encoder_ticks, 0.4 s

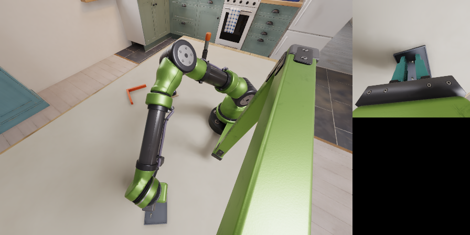R joints -43 55 53 92 -69 69 -27, 98 459 776, 0 0 -100, -87 -50 0, 23. Camera 21 439 1297, 33 -49 -81, -83 -56 0
1560,2677,2649,3096,1260,2834,1738,23

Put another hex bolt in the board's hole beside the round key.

1545,2663,2648,3076,1262,2882,1674,23
